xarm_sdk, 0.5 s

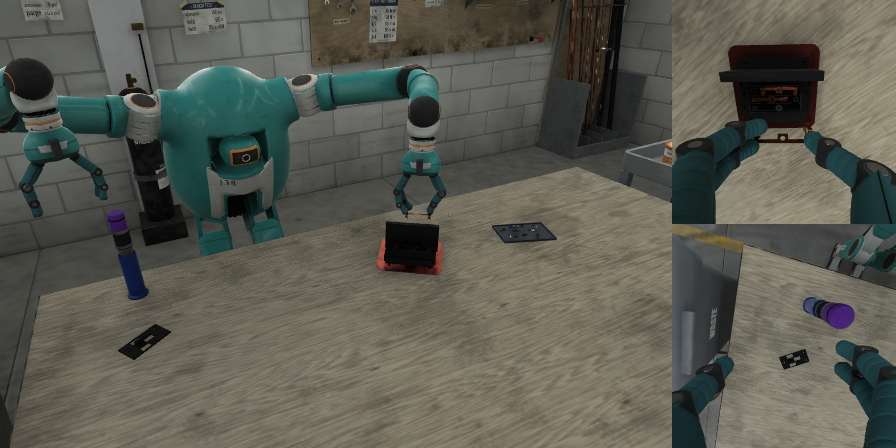R 439 -403 289, 0 0 -100, -31 95 0, 99, tips 0 -59 145, 12 58 147, -12 58 147. L 554 345 155, 5 -3 -100, 63 78 1, 39, tips 0 28 145, 12 -24 145, -12 -32 147. Base. Camera 1419 -240 664, -81 34 -47, 40 92 -3
right.set_servo_cartesian([439.0, -403.2, 288.9, -179.9, 0.2, -161.8])
right.set_gripper_position(671)
right.move_thumb(0.0, -58.7, 145.4)
right.move_index(11.5, 57.7, 146.5)
right.move_middle(-11.5, 58.1, 146.6)
left.set_servo_cartesian([554.1, 344.8, 155.0, 179.5, 3.4, 140.9])
left.set_gripper_position(263)
left.move_thumb(0.0, 28.1, 144.8)
left.move_index(11.5, -23.8, 145.0)
left.move_middle(-11.5, -32.0, 146.5)
base.move(0.0, 0.0, 0.0)

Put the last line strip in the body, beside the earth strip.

right.set_gripper_position(672)
right.move_thumb(0.0, -58.9, 145.3)
right.move_index(11.5, 57.9, 146.2)
right.move_middle(-11.5, 58.0, 146.3)
left.set_servo_cartesian([551.5, 339.0, 123.1, 179.5, 3.3, 141.6])
left.set_gripper_position(165)
left.move_thumb(0.0, 22.0, 143.3)
left.move_index(11.5, -23.5, 144.9)
left.move_middle(-11.5, -24.8, 145.2)
base.move(0.0, 0.2, 0.0)
